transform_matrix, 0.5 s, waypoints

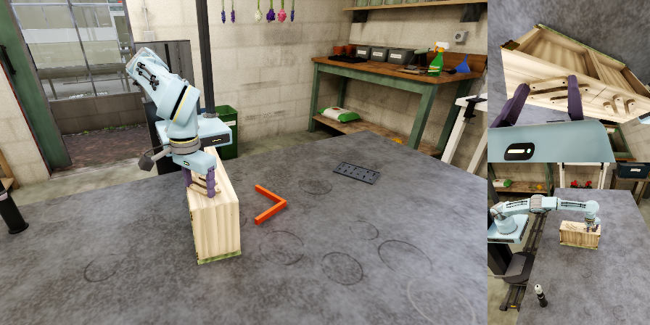R 736 -113 184, 0 0 -100, -88 -47 0, 65. Base. Camera 1271 -203 521, -81 35 -48, 41 91 -2
matrix: 0.468 -0.884 0.000 0.736 -0.884 -0.468 -0.001 -0.113 0.001 0.001 -1.000 0.184; gripper: 0.065
base: 0.000 0.000 0.000

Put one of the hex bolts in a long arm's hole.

matrix: 0.468 -0.884 0.000 0.734 -0.884 -0.468 -0.001 -0.113 0.001 0.001 -1.000 0.275
